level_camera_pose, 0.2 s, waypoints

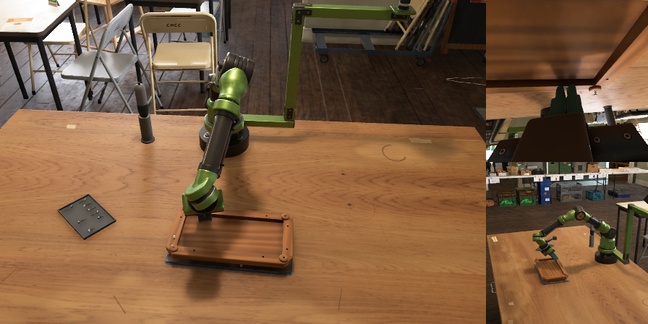R -94 772 788, -6 80 60, -99 4 -15, 6. Camera 830, 1 61 79, 100 -1 0
R476693447494580560401504485006

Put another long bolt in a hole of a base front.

R476693447494580560401504485000
